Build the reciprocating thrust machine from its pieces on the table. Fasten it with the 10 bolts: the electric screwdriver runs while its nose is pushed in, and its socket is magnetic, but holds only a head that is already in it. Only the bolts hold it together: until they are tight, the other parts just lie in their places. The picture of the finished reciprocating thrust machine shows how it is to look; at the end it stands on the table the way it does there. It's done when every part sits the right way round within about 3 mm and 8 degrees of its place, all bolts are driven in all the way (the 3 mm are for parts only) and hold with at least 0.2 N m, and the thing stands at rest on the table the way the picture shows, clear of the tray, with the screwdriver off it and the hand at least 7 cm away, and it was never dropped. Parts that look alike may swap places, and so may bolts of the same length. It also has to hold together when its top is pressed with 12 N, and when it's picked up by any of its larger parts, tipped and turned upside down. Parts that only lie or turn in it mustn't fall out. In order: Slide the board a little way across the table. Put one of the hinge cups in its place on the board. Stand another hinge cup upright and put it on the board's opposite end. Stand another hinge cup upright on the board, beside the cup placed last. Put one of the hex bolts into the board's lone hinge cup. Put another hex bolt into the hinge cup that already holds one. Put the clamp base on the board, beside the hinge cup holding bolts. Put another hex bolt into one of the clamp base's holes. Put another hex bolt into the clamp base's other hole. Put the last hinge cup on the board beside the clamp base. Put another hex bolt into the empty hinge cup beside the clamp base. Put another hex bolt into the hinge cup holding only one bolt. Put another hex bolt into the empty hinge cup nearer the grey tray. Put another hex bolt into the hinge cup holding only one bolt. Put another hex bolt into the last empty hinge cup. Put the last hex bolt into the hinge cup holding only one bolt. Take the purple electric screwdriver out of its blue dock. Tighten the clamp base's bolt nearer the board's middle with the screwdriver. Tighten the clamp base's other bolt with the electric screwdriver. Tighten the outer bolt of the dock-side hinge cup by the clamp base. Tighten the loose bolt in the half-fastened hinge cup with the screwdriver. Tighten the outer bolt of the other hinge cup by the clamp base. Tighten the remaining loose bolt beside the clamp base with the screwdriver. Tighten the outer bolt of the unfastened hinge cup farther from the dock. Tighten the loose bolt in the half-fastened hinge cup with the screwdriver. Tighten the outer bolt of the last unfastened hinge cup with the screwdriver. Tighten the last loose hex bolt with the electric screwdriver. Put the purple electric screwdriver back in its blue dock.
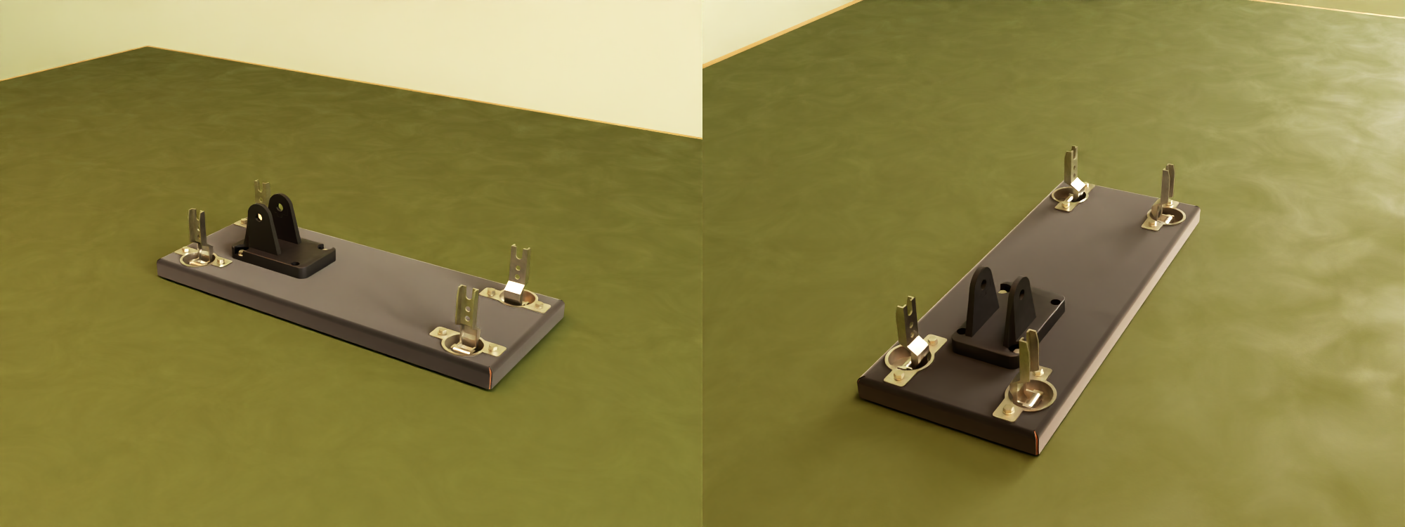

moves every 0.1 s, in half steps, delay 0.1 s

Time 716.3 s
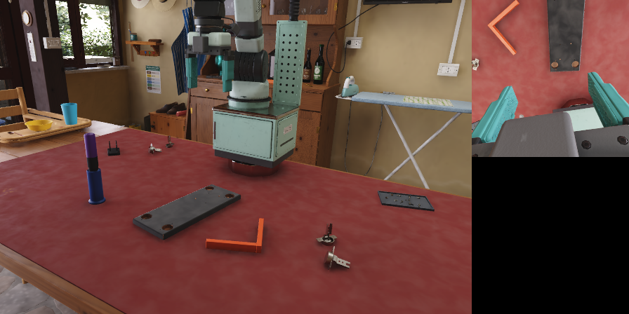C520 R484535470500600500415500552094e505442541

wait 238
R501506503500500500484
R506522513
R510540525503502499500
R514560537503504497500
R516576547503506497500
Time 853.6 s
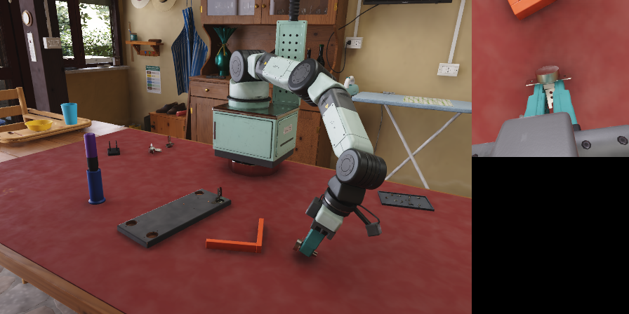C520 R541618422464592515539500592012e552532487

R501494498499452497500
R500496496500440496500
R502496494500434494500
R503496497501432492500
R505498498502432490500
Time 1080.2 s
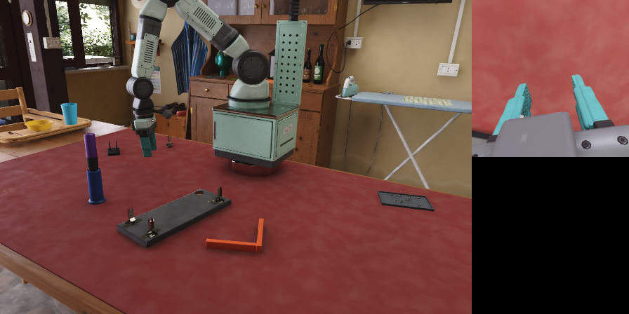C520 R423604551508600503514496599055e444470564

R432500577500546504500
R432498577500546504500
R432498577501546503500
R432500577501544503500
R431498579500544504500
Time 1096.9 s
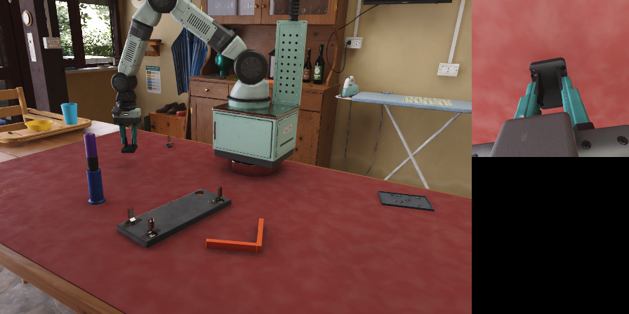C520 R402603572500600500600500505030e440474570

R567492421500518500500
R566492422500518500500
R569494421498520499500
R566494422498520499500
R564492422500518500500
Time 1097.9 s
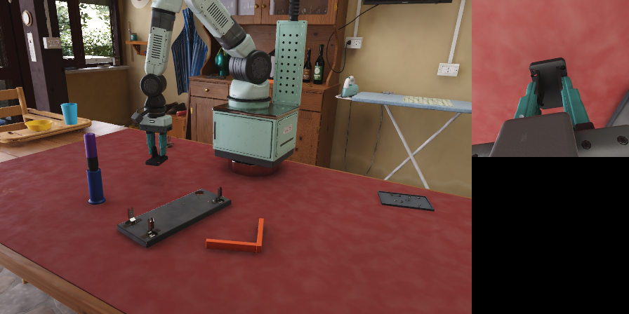C520 R438600531500600500595500469030e460463537

R566494422500518500500e557492445
R568494423500518500500
R568492423500518500500
R564494422500520500500
R565494420498520499500
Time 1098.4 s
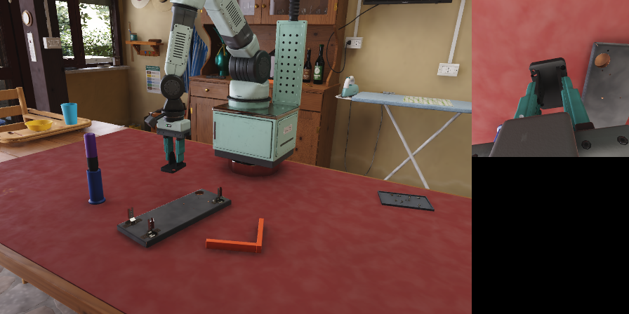C520 R456598510500600500588500453030e476461521

R565494424498518499500
R567494421500518500500
R559496430500518500500
R551500440500516500500e559510473
R536510456500510500500
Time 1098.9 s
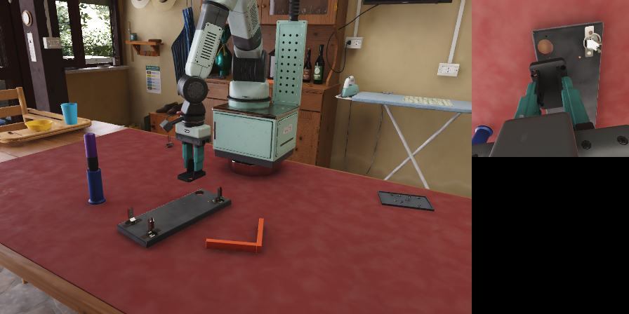C520 R472596490500600500579500439030e498463509

R521522472500506500500
R513536483e500530472
R505548491
R503542499
R500532500
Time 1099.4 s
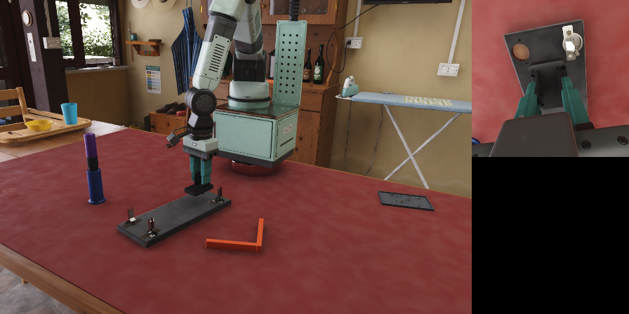C520 R476605485500600501576501435030e502469502

R500520500498500499500
R500514500
R500506500
R500504500
R500502500
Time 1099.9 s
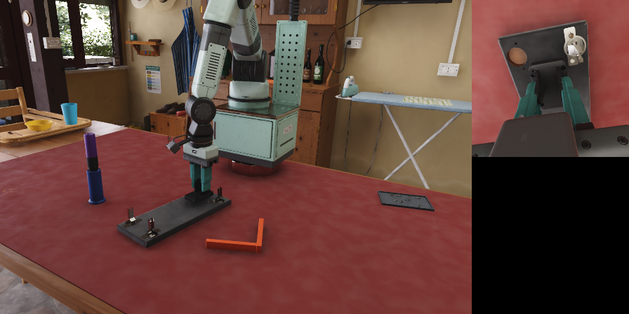C520 R477609485500600500576500435030e497473500

hold
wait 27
R497502497
R495506496502500501500
R493508495
R494508493
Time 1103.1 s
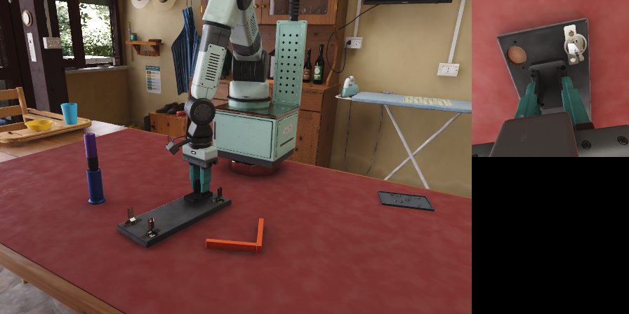C520 R476610484500600500576500435030e497474499

R494508493
R495508496
R497506497
R499506497
hold
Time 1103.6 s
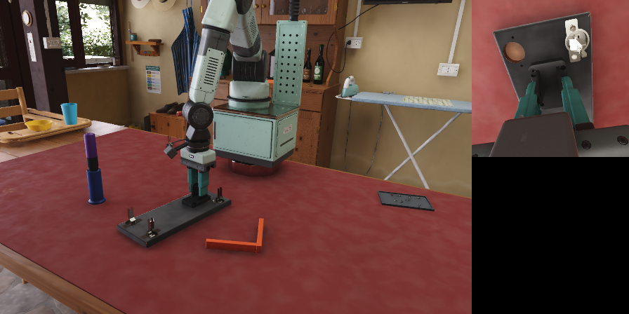C520 R475612483500600501576501435030e497476497

R498504499
hold
R500502500
R500502500
R500504500
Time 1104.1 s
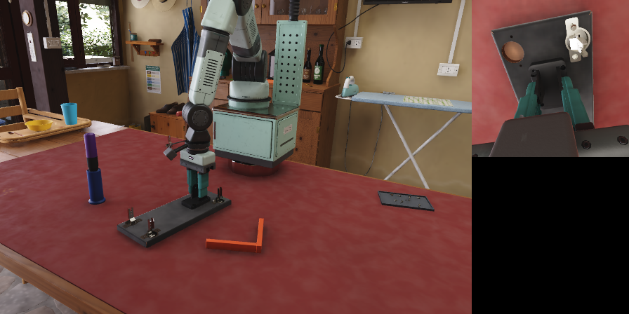C520 R474613483500600501576501435030e496477497

hold
hold
R500504500
hold
hold
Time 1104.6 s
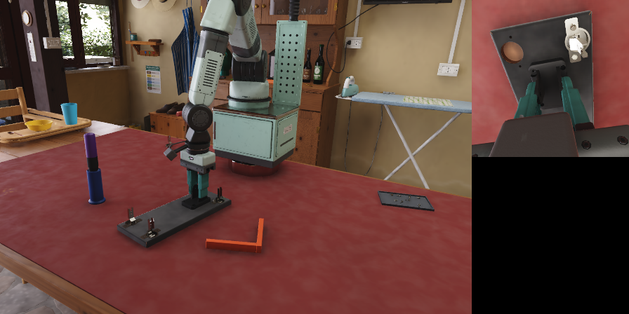C520 R474613483500600500576500435030e496477497

hold
hold
hold
hold
hold
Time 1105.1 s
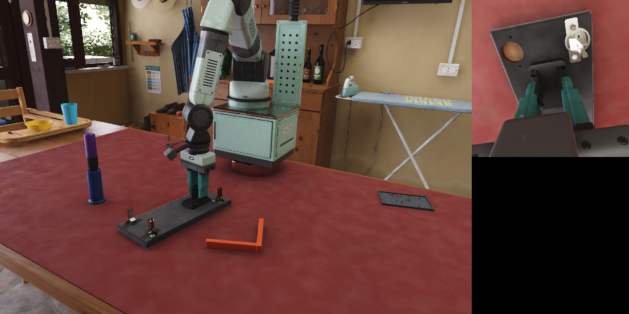C520 R474613483500600500576500435030e495477497

hold
R500502500
hold
R500502500500500500514
R500502500500500500512
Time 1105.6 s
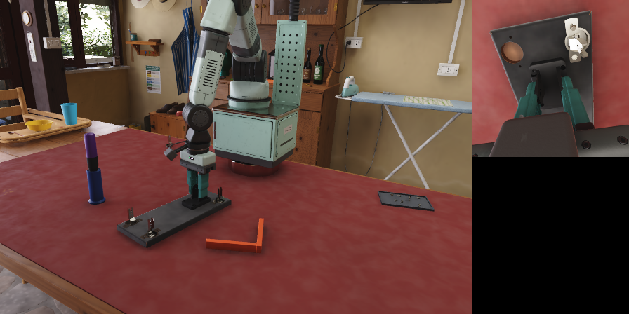C520 R474613483500600500576500435030e496477497

hold
hold
hold
hold
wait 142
R500496500
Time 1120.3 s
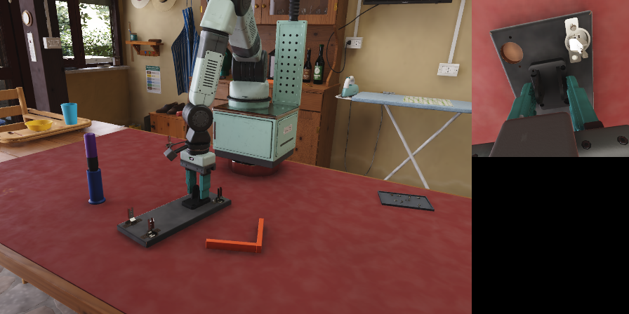C520 R474614483500600500576500435042e495477497

R500480500
R502464501500498500500
R515456501503492499500
R530456505503484497500
R557472507508468495500
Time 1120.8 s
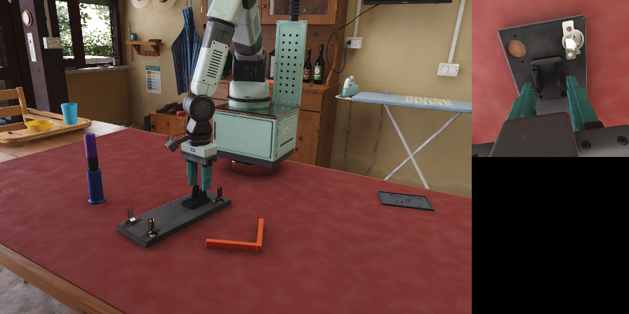C520 R478605483500600501580500440042e503471500

R575492511511458494500
R553502507508472497500e521496502
R523500502503488499500e486494508
R500500500e469494509
Re467496509
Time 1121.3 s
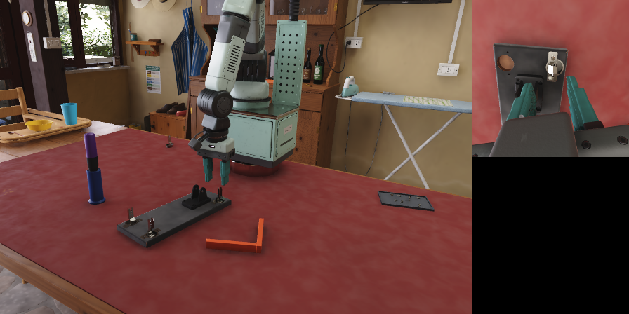C520 R488604484502600507591501458042e508469501

R503500499500500500472e471496508
R535500503505480498500
R577502510510456495500
R602504513515442495500
R604502514516440498500
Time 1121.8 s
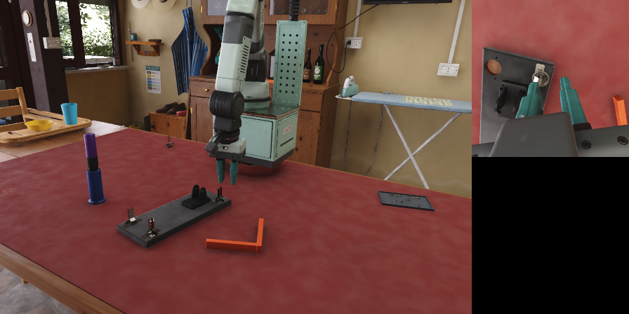C520 R501604486502599514598500483014e512469501

R604500514517440500500
R599500514516442502500
R599502514516442502500e587512508
R600500513516442504500
R600500508515440506500
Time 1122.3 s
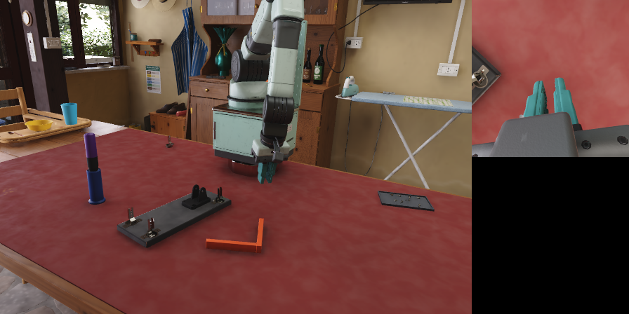C520 R526604489491596526595501532014e532471502

R602502509514438508500
R600502508514440509500
R598500507511442511500
R600500506511442511500
R600502506510440512500e578532536
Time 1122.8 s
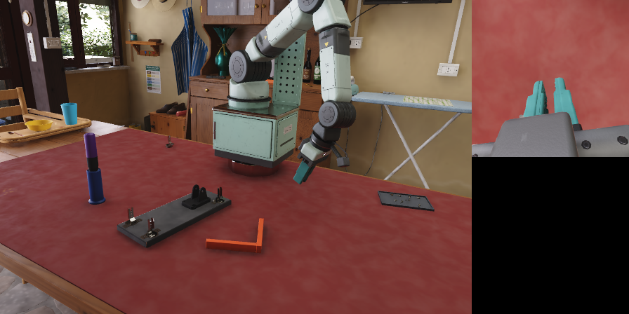C520 R553604491468591526563500578014e557476509

R597502505508440514500
R600502506505440515500
R599502504502442516500
R600500502502440516500
R601500500501440515500
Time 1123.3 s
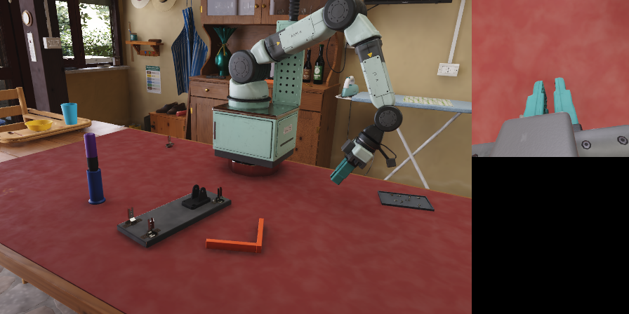C520 R582605493444583504506500600014e582489523

R603500499499440515500
R605500499496440516500e552548550
R606500498494440515500
R606500498492440514500
R610500499492440514500
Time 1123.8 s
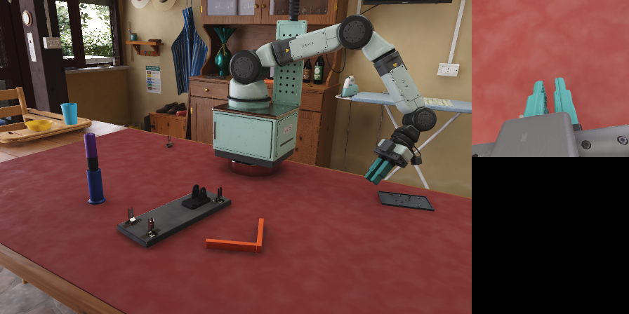C520 R610604492441574468452500588014e595502537

R608502498491442514500
R606502498489442511500e526548540
R574502498491460507500
R533500498495482502500
hold
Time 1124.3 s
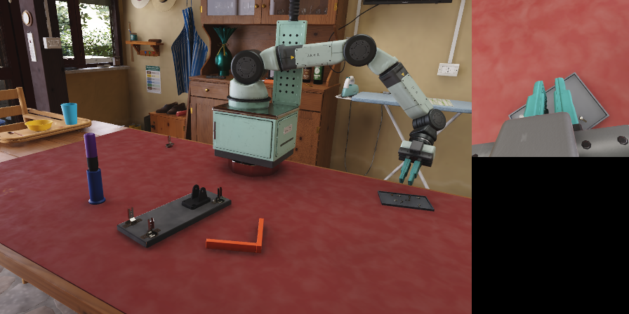C520 R631605492452566442422499563014e601512546

hold
hold
hold
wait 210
R502500501500498500500e497498492
R517500500498490499500
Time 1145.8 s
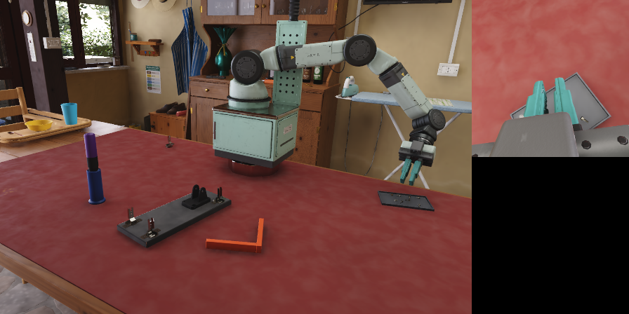C520 R631605492453566442422500563014e601512546

R534500500496480500500e500508496
R547504501494472504500e502518494
R549508495493468506500e502524494
R536518495495476502500
R522524493
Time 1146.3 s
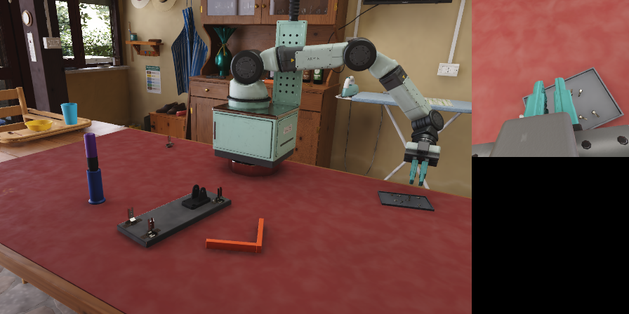C520 R640606491463563431412500547014e601515545

R509526493
R503522493499498502500
R500516494
R499508497500500500500
R499506497
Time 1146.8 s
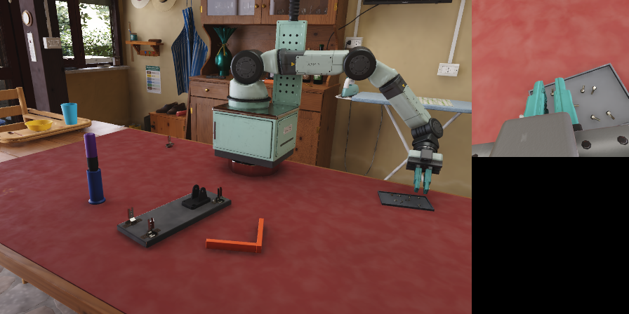C520 R643611490467562429409499542014e602522545

hold
R500502500
hold
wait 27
R499506497
R498518493
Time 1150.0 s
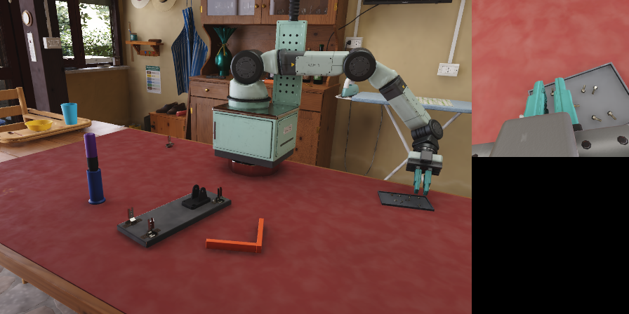C520 R643612489467562429409500542014e602523544

R497528490
R495528490
R497524492
R498516495
R499510497
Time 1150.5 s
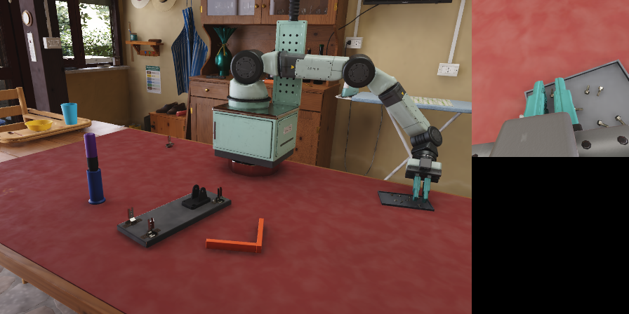C520 R642618487467562429409500542014e602528544

R499506497
R499504497
hold
hold
hold
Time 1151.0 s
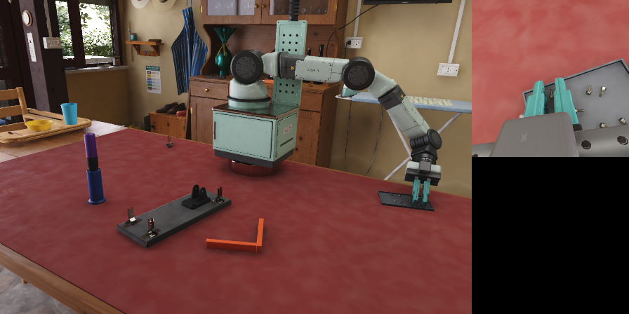C520 R642620487467562429409500542014e602530543

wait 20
R500500500500500500486
hold
hold
hold
hold
hold
hold
hold
hold
hold
hold
hold
hold
hold
hold
R500500500500500500514
R500500500500500500508
hold
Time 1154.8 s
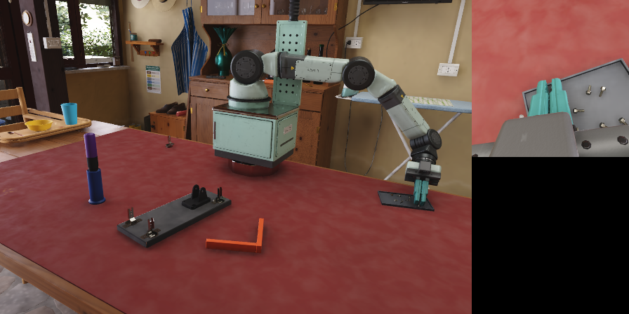C520 R642620487467562429409500542006e602530543

hold
hold
hold
R501500498
hold
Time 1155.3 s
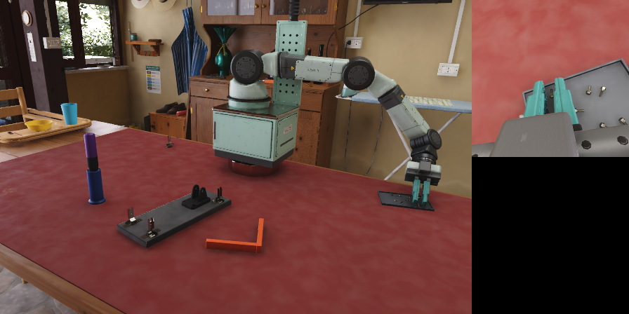C520 R642620487467562429409500542014e602530543

R498500499
hold
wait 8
R500500500500500500486
hold
hold
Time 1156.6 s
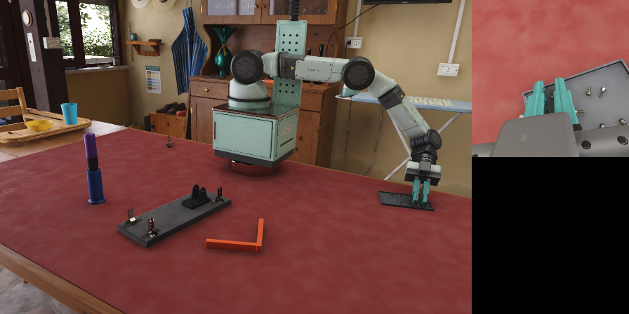C520 R642620486467562429409500542014e602529543

hold
hold
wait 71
R503486503
R505468510500502500500
R494454515500504500500
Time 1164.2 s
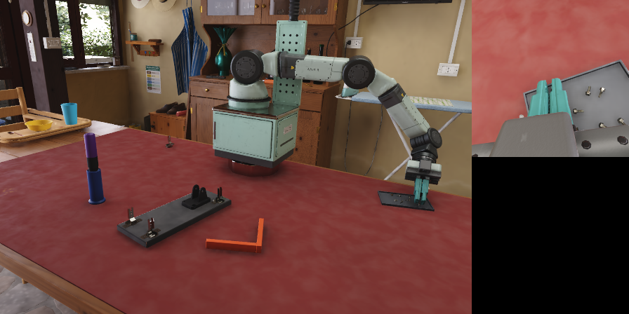C520 R642618487467562429409500542006e602529543

R476450519500508500500e495438496
R446460513502518501500
R416480507503526499500
R396492503503532497500
R388496507505534498500
